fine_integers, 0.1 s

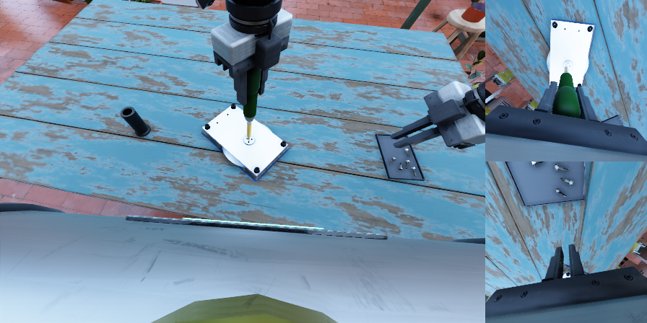R 353 -343 882, 5 32 -94, -99 -10 -9, 12. L 377 8 976, 0 -2 -100, 68 -74 1, 34. Base. Head 4 64. Camera 102 4 1231, 44 3 -90, 7 -100 0
35341,-34294,88178,-21254,18957,2546,1177,37672,790,97627,29142,11374,-148,3432,0,0,0,703,11180

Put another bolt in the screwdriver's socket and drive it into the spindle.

34554,-37194,87091,-24919,14977,1375,1176,37663,786,97729,29142,11374,-143,0,-15,1,4,708,11175
